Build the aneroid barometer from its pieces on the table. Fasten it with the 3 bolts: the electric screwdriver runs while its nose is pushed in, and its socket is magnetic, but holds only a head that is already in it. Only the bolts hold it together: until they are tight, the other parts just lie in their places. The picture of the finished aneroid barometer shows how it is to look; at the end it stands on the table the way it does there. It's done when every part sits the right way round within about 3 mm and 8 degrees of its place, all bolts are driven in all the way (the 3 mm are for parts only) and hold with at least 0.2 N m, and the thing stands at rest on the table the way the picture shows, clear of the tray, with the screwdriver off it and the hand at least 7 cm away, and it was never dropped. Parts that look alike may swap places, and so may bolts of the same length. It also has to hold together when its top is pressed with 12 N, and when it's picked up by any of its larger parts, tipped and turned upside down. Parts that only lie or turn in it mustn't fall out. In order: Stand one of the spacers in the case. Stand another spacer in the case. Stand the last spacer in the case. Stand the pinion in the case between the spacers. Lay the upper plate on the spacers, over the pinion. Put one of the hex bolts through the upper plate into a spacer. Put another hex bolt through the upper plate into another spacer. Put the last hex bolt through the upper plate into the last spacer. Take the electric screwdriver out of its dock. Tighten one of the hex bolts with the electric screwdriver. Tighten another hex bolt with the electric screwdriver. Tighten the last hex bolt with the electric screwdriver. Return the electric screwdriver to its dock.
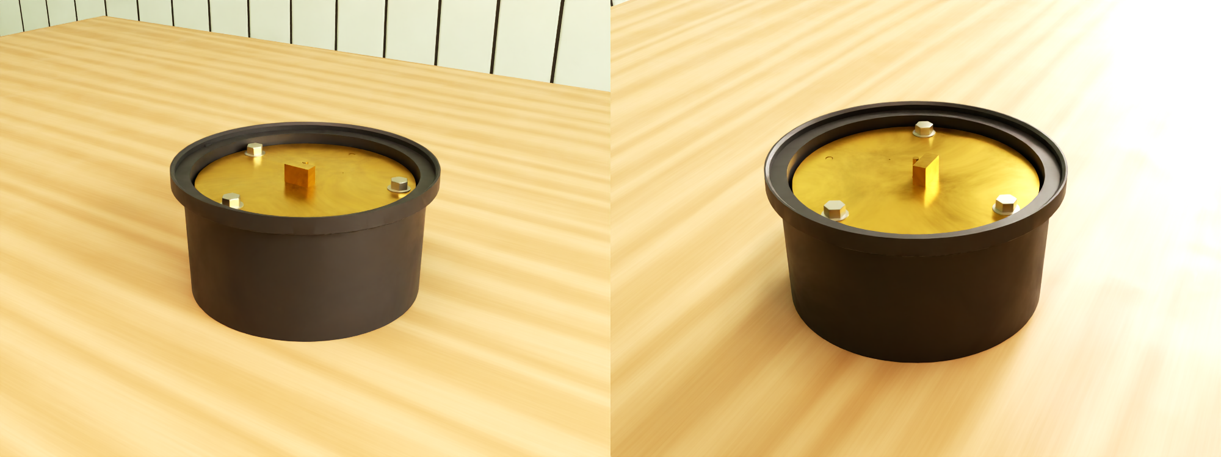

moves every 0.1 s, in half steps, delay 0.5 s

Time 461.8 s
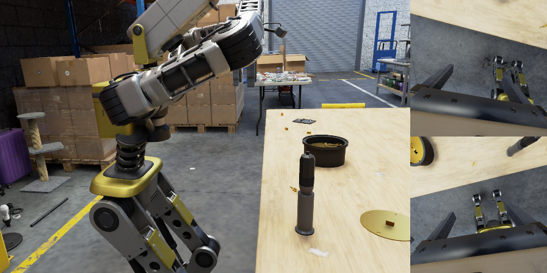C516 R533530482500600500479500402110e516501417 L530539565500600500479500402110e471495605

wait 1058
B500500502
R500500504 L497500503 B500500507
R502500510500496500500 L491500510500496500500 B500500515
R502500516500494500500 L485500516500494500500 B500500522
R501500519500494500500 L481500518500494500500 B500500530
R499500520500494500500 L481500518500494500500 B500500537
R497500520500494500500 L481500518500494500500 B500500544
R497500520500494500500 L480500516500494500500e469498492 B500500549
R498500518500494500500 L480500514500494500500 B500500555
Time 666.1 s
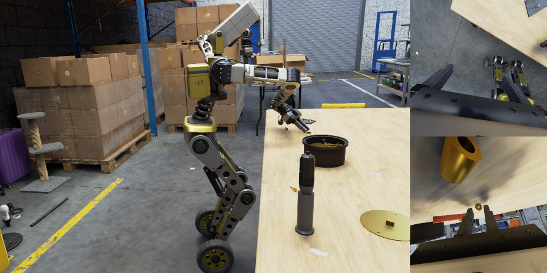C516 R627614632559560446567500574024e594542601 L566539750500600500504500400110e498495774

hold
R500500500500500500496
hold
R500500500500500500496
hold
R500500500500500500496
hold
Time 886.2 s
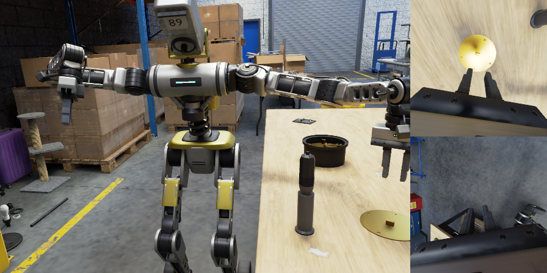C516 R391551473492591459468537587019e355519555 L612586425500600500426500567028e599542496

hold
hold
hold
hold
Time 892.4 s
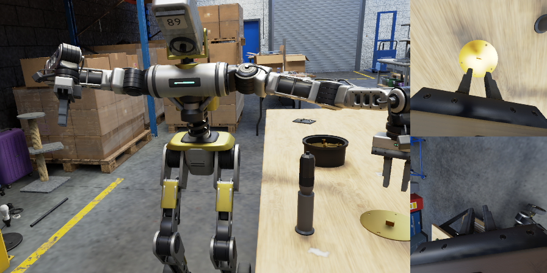C516 R390551471492591458468537587019e354519551 L611592422500600500426500567028e598544493

hold
hold
L500500500
L500500500
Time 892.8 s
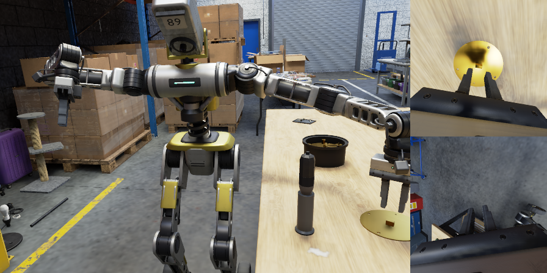C516 R390551471492591458468537587019e354519551 L611606422500600500426500567028e597548493

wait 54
L500514500
L499540498
L499550498500502500500
L500532500
L501510502
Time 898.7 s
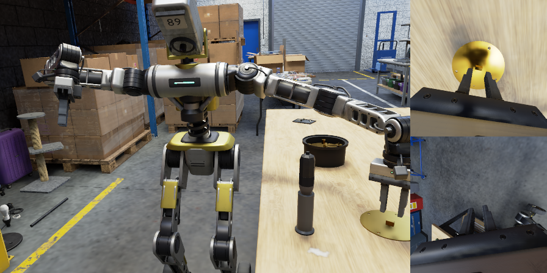C516 R390551471492591458468537587019e354519551 L611608422500600500426500567028e597549493

hold
hold
hold
L500500500
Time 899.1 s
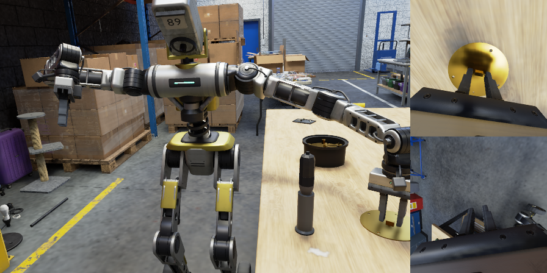C516 R390551471492591459468537587019e354519551 L611616422500600500427500568028e595551492

hold
L500500500500500500472
hold
hold
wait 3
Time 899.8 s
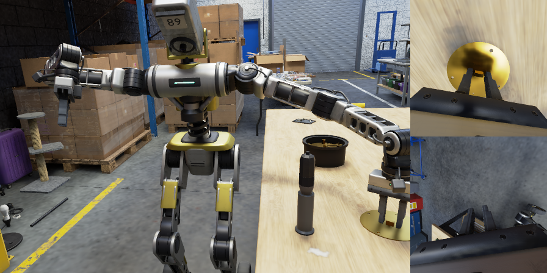C516 R390551471492591458468537587019e354519551 L611616422500600500427500568028e595552492

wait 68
L500498500
L500486500
L498470501
L494444500498504501500
L487424500498512501500
L475410503497526503500
L461404504496538506500
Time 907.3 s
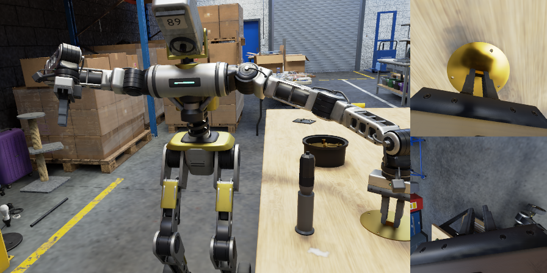C516 R390551471492591459468537587019e354519551 L611616422500600500427500568017e595552492

L449406506494548507500
L442410504494556507500
L438414506495560504500
L436416507495562504500
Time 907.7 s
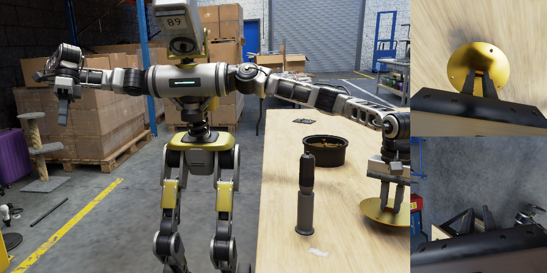C516 R390551471492591459468537587019e354519551 L609604422499600499431500572017e598548494

L434420507494562502500
L433426508494562502500
L433434508496562500500
L432438506497562497500e487478477
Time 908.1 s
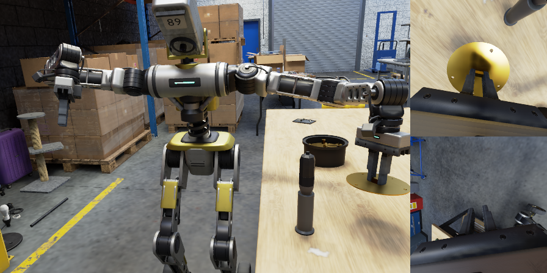C516 R390551471492591459468537587019e354519551 L598584423494600496462501593017e601542497

L430446507497562497500e490468478
L429452509498560494500e488466479
L429460509500560494500e484470474
L428466507500560494500e479466473
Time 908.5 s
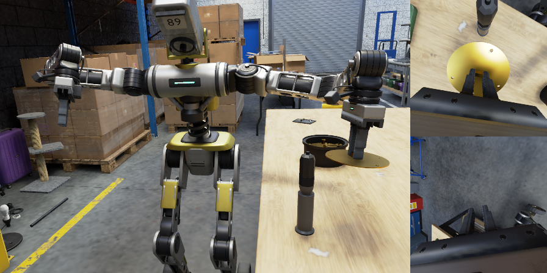C516 R390551471492591459468537587019e354519551 L584568425491600496507505600017e600540494

Re500502500 L433476508501556491500e480470475
L439482508501548491500e482470479
L455490506502534493500
L469490503501524497500e490484489
